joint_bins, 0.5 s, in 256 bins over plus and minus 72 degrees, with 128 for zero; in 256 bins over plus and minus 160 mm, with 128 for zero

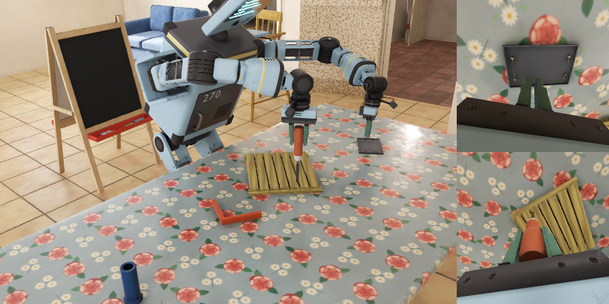R joints 138 16 -114 77 -66 77 114, 578 -89 189, -1 1 -100, -87 -50 0, 34. L joints 118 56 -107 78 -79 70 40, 564 410 51, 1 -13 -99, 36 -92 12, 8. Torso joints 386. Base. Camera 1414 -1212 810, -66 62 -43, 70 71 -4

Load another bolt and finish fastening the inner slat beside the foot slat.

128 128 128 128 128 128 128 0 125 126 124 121 121 128 146 21 128 128 128 128
